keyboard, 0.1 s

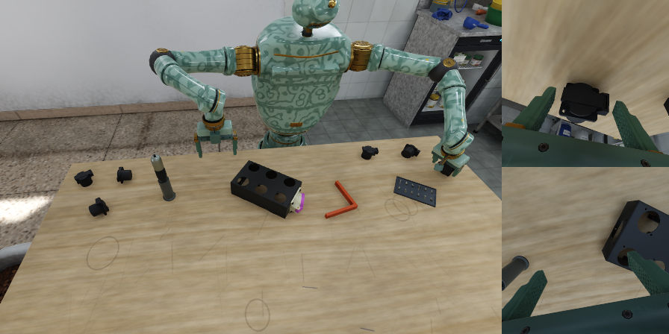R -114 616 665, 0 100 0, 99 0 12, 110. L 810 758 736, 42 88 22, -47 0 88, 78. Base. Camera 797, 0 72 69, 100 -1 0

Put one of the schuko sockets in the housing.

L> f2 w1
